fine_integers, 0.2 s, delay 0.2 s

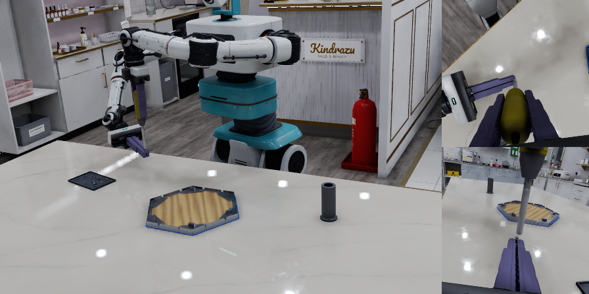R 383 -142 68, 17 96 -23, 98 -17 0, 2. L 386 -131 219, 1 0 -100, 29 96 1, 34. Base. Camera 1464 1359 721, -66 -68 -34, -70 71 -7
38317,-14191,6809,-15230,-12783,-12000,162,38636,-13148,21905,4633,31024,70,3395,0,0,0

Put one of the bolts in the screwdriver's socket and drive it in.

38305,-14184,6821,-15229,-12786,-12002,0,38351,-13096,20794,4620,31034,71,2394,-25,2,-1
